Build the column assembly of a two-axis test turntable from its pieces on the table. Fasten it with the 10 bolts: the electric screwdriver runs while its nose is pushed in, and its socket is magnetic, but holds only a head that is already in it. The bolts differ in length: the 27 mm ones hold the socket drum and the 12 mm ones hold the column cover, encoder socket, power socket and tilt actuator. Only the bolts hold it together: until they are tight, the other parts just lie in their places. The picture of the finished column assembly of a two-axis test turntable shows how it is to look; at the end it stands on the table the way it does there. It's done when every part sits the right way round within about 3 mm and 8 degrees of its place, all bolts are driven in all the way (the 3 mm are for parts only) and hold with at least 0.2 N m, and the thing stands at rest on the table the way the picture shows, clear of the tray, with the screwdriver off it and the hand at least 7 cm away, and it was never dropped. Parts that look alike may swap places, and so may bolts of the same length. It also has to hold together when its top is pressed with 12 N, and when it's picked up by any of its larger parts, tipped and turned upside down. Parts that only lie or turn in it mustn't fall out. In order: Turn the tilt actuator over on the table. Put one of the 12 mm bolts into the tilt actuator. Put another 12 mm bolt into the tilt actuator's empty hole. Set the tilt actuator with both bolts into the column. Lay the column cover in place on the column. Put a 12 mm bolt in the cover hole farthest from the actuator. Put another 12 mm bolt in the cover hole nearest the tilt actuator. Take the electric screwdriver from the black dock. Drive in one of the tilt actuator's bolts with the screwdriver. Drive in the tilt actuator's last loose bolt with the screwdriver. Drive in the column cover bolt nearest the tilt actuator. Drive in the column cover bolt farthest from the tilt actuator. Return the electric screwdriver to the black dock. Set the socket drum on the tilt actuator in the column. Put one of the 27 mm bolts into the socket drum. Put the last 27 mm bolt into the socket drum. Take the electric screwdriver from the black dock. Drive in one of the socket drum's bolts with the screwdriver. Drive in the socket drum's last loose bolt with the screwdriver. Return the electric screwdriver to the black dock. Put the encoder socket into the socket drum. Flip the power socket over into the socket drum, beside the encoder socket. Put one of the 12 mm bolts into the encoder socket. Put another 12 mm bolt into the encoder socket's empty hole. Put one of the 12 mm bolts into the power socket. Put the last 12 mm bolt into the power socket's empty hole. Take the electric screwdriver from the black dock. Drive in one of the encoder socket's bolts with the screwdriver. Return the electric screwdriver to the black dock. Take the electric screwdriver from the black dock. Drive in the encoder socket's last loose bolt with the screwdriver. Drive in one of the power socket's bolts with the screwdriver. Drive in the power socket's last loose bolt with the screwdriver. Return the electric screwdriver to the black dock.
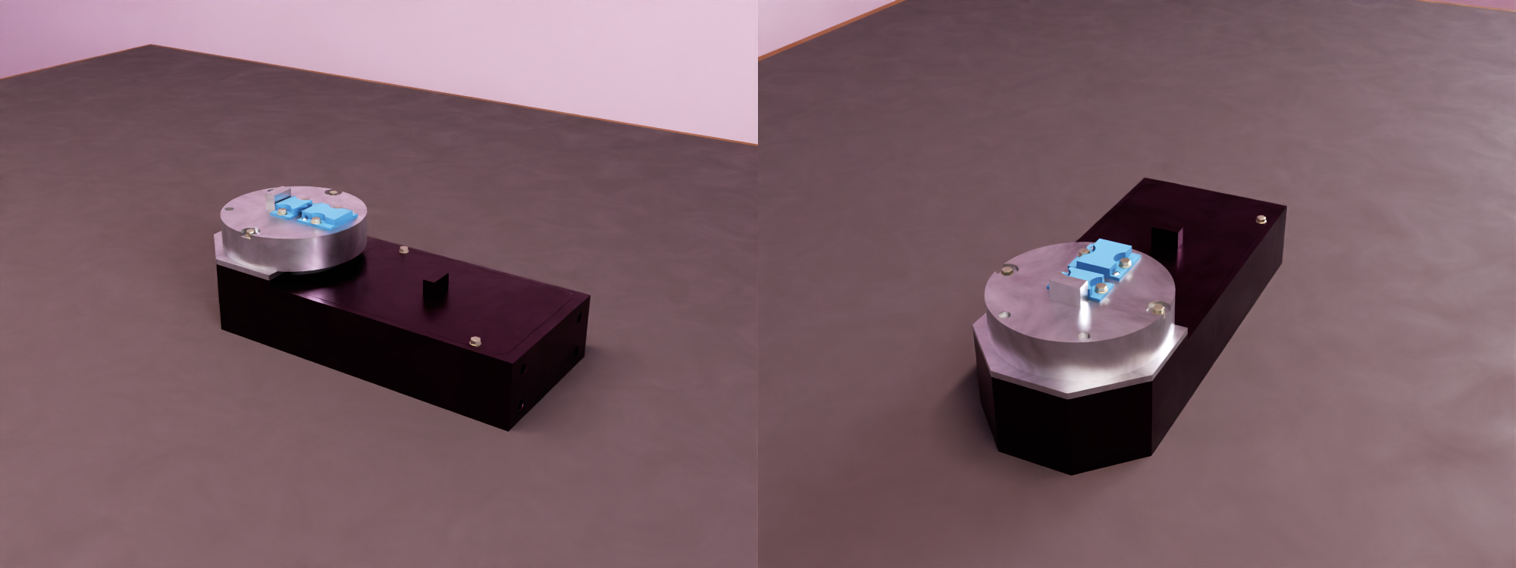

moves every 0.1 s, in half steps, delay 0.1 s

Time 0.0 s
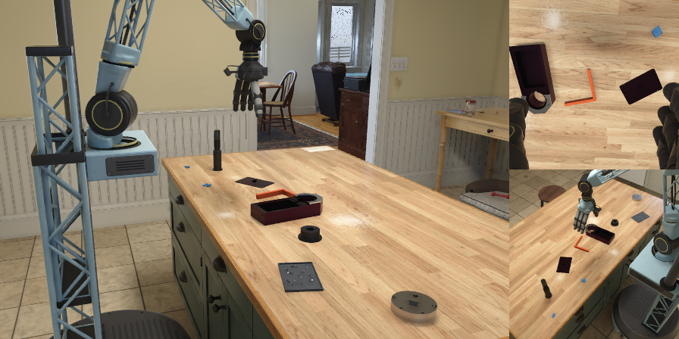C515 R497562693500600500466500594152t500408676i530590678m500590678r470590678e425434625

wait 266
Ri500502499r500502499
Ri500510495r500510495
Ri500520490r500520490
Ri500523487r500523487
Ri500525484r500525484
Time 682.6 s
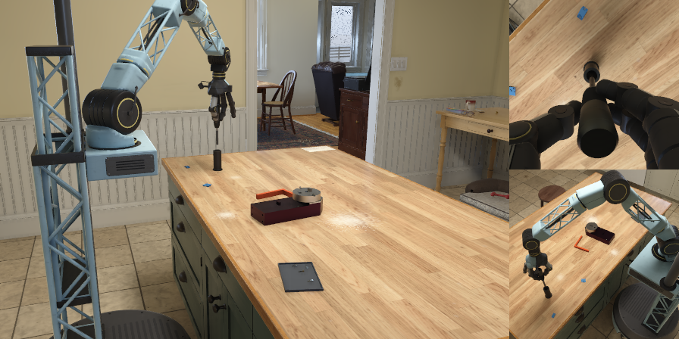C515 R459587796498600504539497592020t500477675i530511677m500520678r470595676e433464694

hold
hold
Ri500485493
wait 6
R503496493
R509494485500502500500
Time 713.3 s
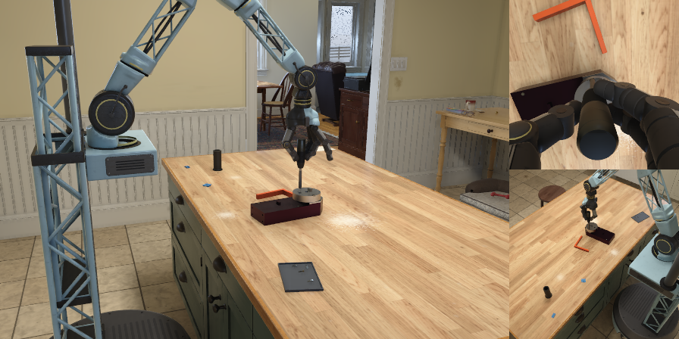C515 R543599663502600507598497519020t500477675i530508677m500521677r470595676e461451636

hold
hold
hold
hold
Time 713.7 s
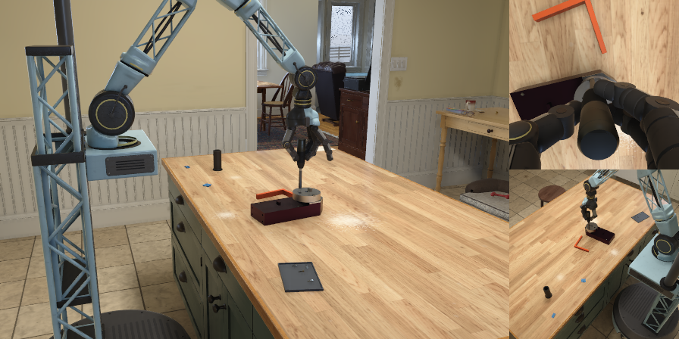C515 R543600663502600507598497519020t500478675i530508677m500521677r470595676e461451636

R499508498
hold
hold
R498508501
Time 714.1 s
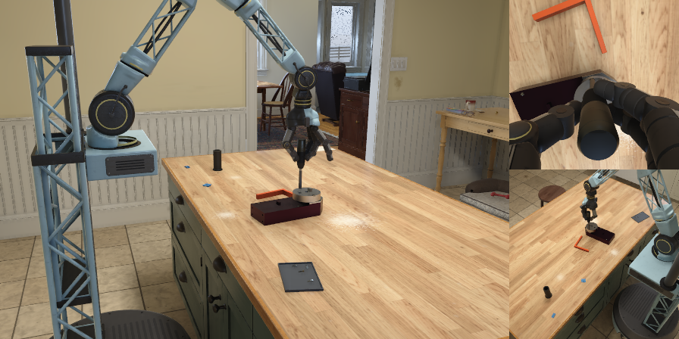C515 R543600663502600507598497519020t500478675i530508677m500521677r470595676e461451636

hold
hold
R499508498
hold
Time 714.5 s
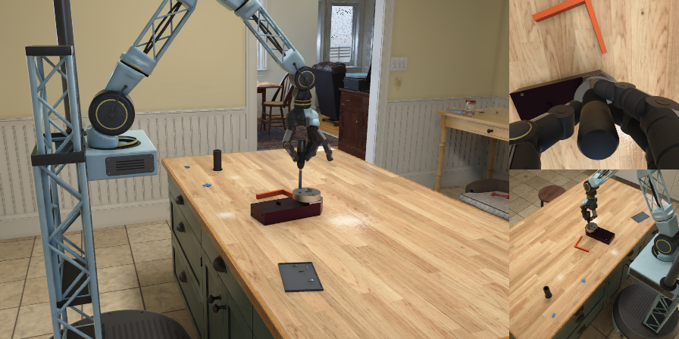C515 R543600663502600507598497519020t500478675i530508677m500521677r470595676e461451636

hold
hold
hold
hold
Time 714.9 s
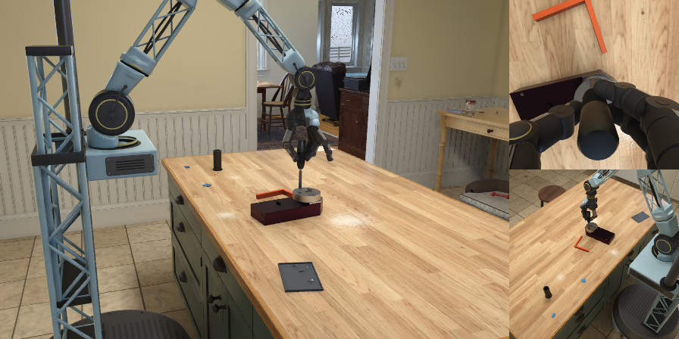C515 R543600663502600507598497519020t500478675i530508677m500521677r470595676e461451636

R500508500
hold
hold
R497508499
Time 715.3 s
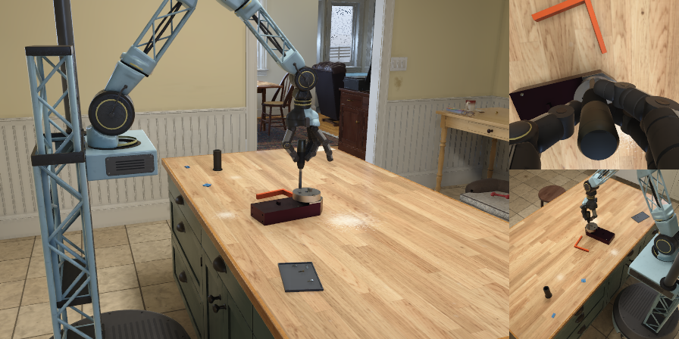C515 R543600663502600507598497519020t500478675i530508677m500521677r470595676e461451636

hold
hold
hold
hold
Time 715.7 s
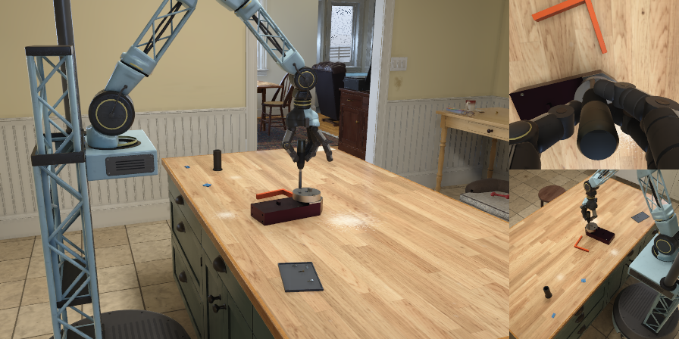C515 R543600663502600507598497519020t500478675i530508677m500521677r470595676e461451636

Ri500495498
hold
hold
hold
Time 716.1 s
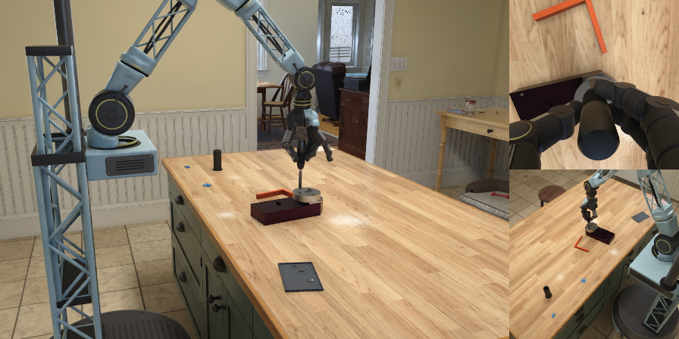C515 R543600663502600507598497519020t500478675i530508677m500521677r470595676e461451636

hold
hold
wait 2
R500508500
hold
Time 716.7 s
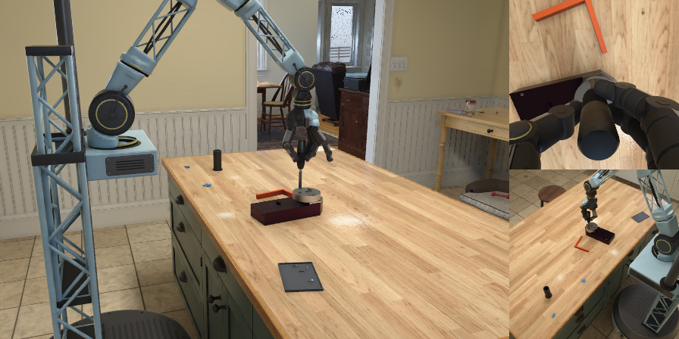C515 R543600663502600507598497519020t500478675i530508677m500521677r470595676e461451636

hold
hold
hold
hold
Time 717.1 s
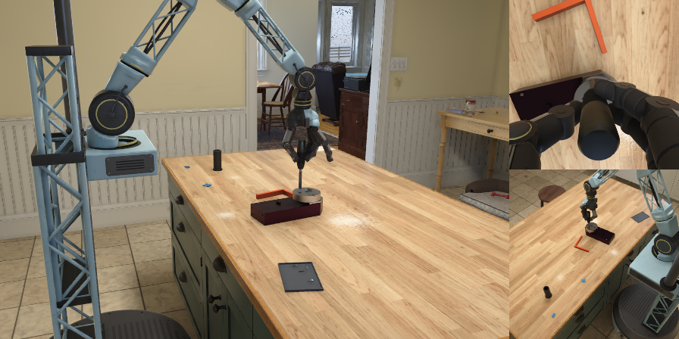C515 R543600663502600507598497519020t500478675i530508677m500521677r470595676e461451636

hold
hold
hold
hold
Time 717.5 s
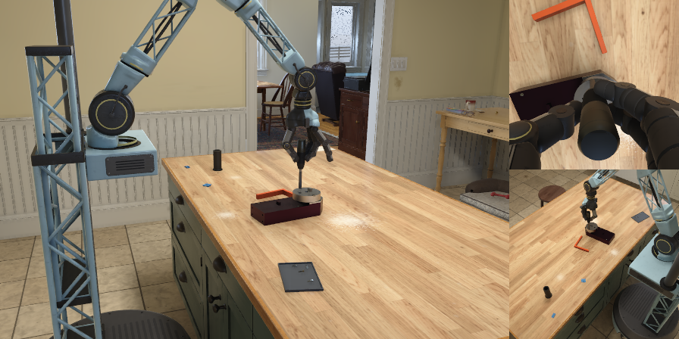C515 R543600663502600507598497519020t500478675i530508677m500521677r470595676e461451636

R499504498
R499498498
R497496499
hold
hold
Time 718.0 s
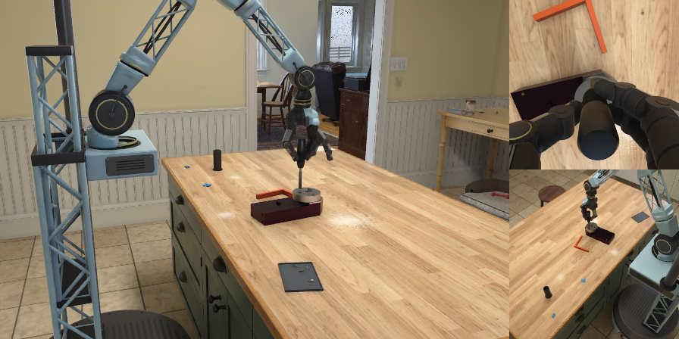C515 R543599663502600507598497519020t500478675i530508677m500521677r470595676e461451636

R500506500
R500510500
R500510500
R500510500
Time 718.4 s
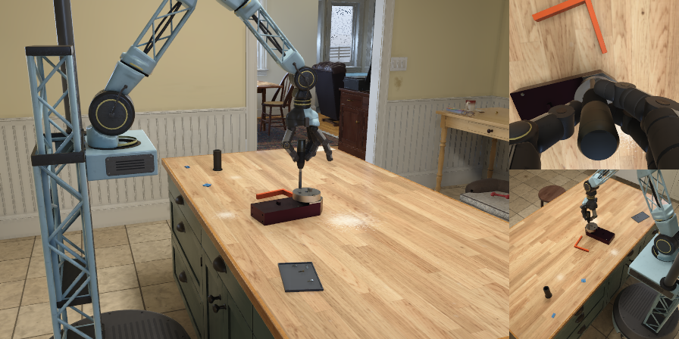C515 R543600663502600506598497519020t500478675i530508677m500521677r470595676e461451636

hold
Ri500495499
Ri500494498
hold
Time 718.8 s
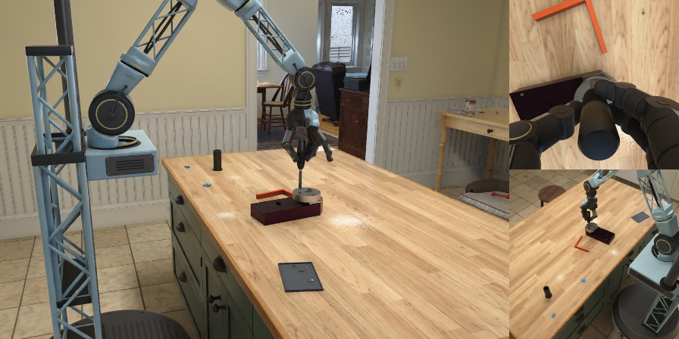C515 R543600663502600507598497519020t500478675i530509677m500521677r470595676e461451636

hold
R499504498
R500502500
R500496500
R499488498
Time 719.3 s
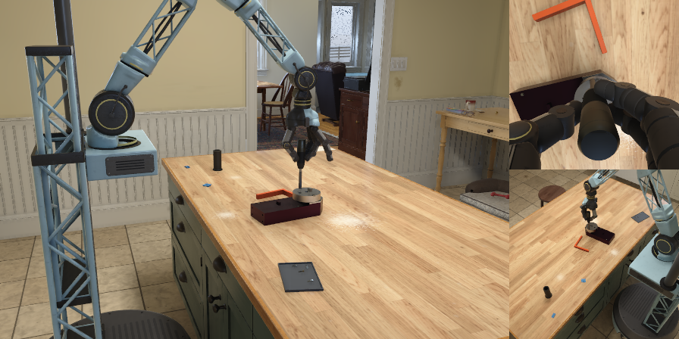C515 R543600663502600507598497519020t500478675i530508677m500521677r470595676e461451636

R499482498
R500480500
R500484500
hold
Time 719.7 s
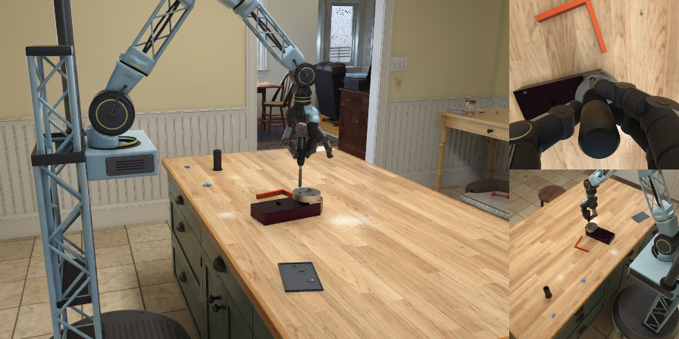C515 R543597663502600506598497519020t500478675i530509678m500521677r470595676e459450636

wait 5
R497496502
R494492509500498500500
R487488520500496500500
R479486534500492500500
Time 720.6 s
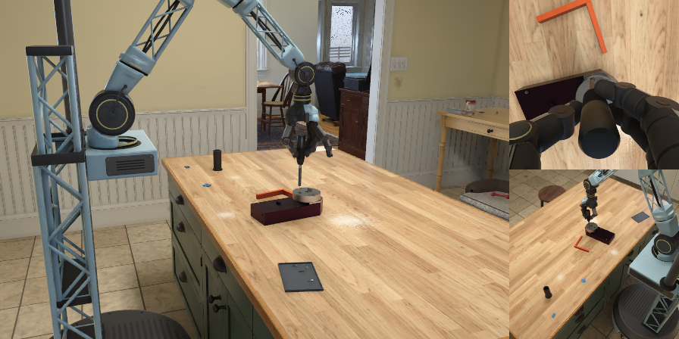C515 R542596663502600506598497519020t500478675i530509678m500521677r470595676e459450636

R469488552500488500500
R459488570500486500500
R452490582500484500500
R448492586500482500500
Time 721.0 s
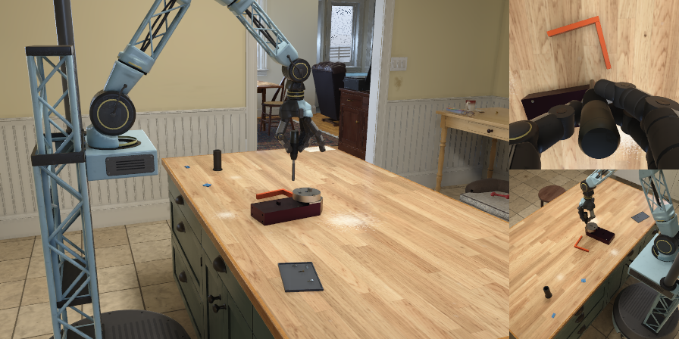C515 R536594674501600506596497527020t500478675i530509678m500521677r470595676e455448639

R445494586500482500500
R447496585500482500500
R447494585500482500500
R445494586501482502500
